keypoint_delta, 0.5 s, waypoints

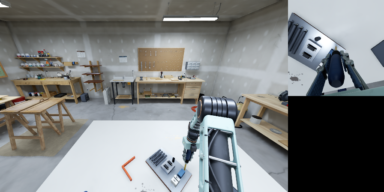R 324 697 494, 0 100 0, 100 0 0, 29. Base. Camera 851, 0 37 93, 100 0 0

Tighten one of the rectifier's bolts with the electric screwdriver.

R499504499514500502486500502 B500501500
